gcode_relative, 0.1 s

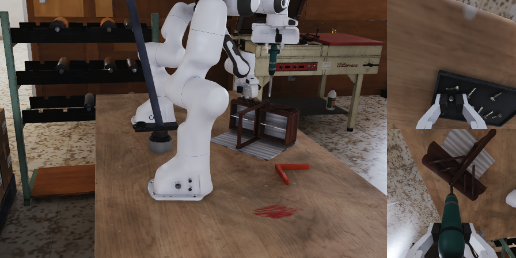R 507 72 397, 0 0 -100, -97 26 0, 31. L 601 635 16, 0 0 -100, 26 -97 0, 12. Camera -231 -1581 674, 22 91 -34, 98 -22 3

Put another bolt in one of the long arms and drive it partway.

T1 G91 G1 X0.0 Y0.0 Z0.0 A0.0 B0.0 C0.0 S0.3
T2 G91 G1 X-0.5 Y-0.1 Z3.4 A0.0 B0.0 C0.0 S12.7
